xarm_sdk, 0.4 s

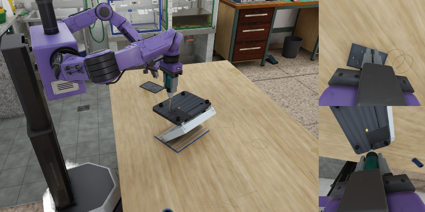R 451 -369 302, -1 0 -100, 17 -98 0, 36. L 631 185 76, 35 21 -91, 52 -86 0, 9. Base. Camera 7 -1210 827, 35 76 -55, 90 -43 -1
right.set_servo_cartesian([450.6, -368.5, 301.6, -179.9, 0.4, 10.0])
right.set_gripper_position(325)
left.set_servo_cartesian([631.3, 184.7, 75.7, -180.0, -23.9, 31.1])
left.set_gripper_position(77)
base.move(0.0, 0.0, 0.0)

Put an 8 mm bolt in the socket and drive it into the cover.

right.set_servo_cartesian([450.5, -368.2, 296.3, -179.9, 0.4, 10.0])
right.set_gripper_position(235)
left.set_servo_cartesian([631.1, 184.9, 75.9, -180.0, -23.9, 31.1])
left.set_gripper_position(84)
